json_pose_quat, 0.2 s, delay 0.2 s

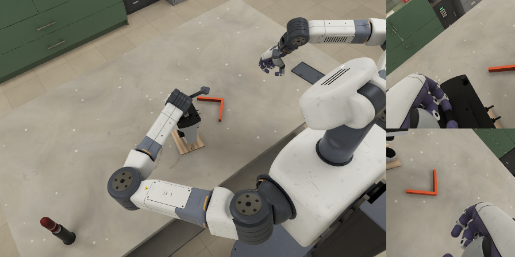R 471 -280 294, -26 -5 -97, 95 17 -26, 15, tips 17 26 106, 17 68 108, 6 43 74, -10 40 66, -22 39 59. L 600 64 217, -1 -15 -99, -97 23 -2, 6, tips 17 -32 106, 18 -61 107, 7 -45 64, -10 -42 57, -22 -41 52. Base. Camera -70 442 1165, 49 -30 -81, -59 -80 -6
{"right": {"position": [0.471, -0.280, 0.294], "rotation": [0.084, -0.636, -0.760, 0.101], "gripper": 0.015, "thumb": [0.017, 0.026, 0.106], "index": [0.017, 0.068, 0.108], "middle": [0.006, 0.043, 0.074], "ring": [-0.010, 0.040, 0.066], "little": [-0.022, 0.039, 0.059]}, "left": {"position": [0.600, 0.064, 0.217], "rotation": [0.052, 0.617, -0.783, 0.056], "gripper": 0.006, "thumb": [0.017, -0.032, 0.106], "index": [0.018, -0.061, 0.107], "middle": [0.007, -0.045, 0.064], "ring": [-0.010, -0.042, 0.057], "little": [-0.022, -0.041, 0.052]}, "base": [0.000, 0.000, 0.000]}

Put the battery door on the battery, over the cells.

{"right": {"little": [-0.021, 0.039, 0.059]}, "left": {"position": [0.600, 0.062, 0.213], "rotation": [0.050, 0.616, -0.784, 0.052], "gripper": 0.000, "thumb": [0.018, -0.035, 0.105], "index": [0.019, -0.058, 0.106], "ring": [-0.011, -0.042, 0.057], "little": [-0.021, -0.041, 0.052]}}
